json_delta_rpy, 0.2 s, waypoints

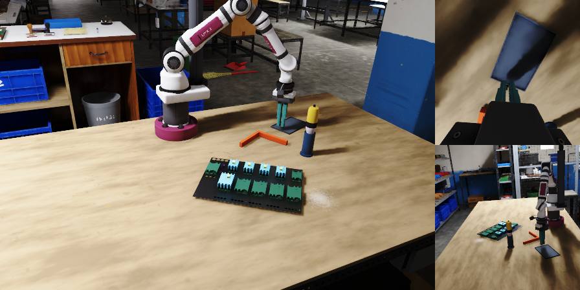R 136 401 32, 0 1 -100, 77 64 0, 6. Camera 1222 -380 621, -80 37 -47, 41 91 2

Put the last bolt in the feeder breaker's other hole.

{"arm": {"position": {"x": 17.6, "y": -35.4, "z": 11.7}, "rotation": {"roll": -0.7, "pitch": 0.0, "yaw": 1.6}, "grip": 0.00}}
